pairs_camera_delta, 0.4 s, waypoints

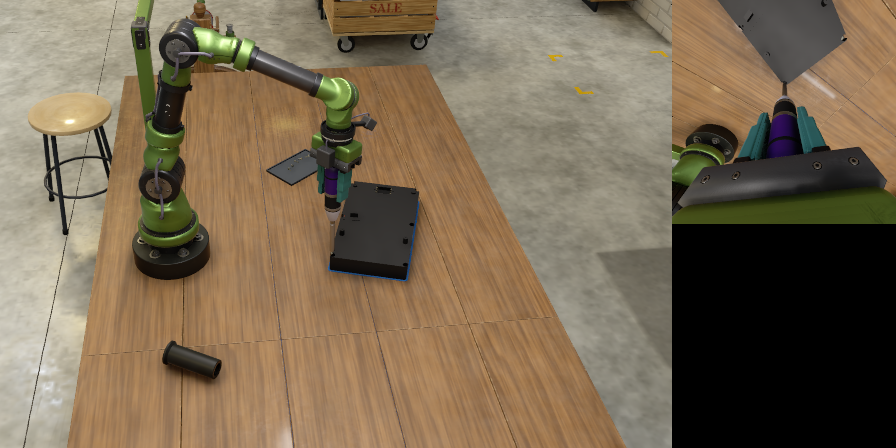R -6 -70 1613, -7 81 58, 80 39 -45, 38. Camera 1902, 3 -79 -61

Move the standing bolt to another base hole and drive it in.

position x=+0 y=+6 z=+6 grip=-8
